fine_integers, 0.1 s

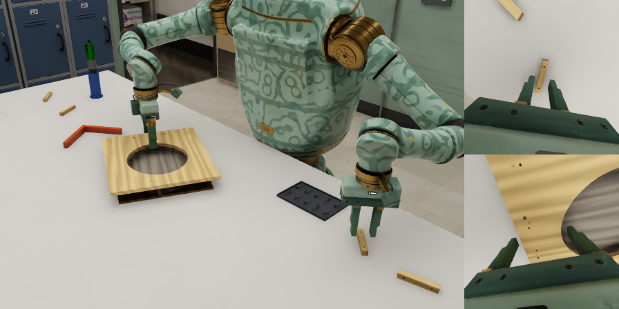R 436 -197 809, 0 0 -100, 40 91 1, 98. L 333 467 797, 0 -1 -100, 69 -72 1, 28. Base. Camera 1081 906 1402, -58 -67 -46, -75 66 0
43631,-19665,80862,6471,30714,81,9846,33273,46659,79674,29018,11686,-85,2844,0,0,0

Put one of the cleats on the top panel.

43617,-19712,80880,6478,30714,141,9846,33282,46652,79671,29020,11694,-103,2844,1,0,0
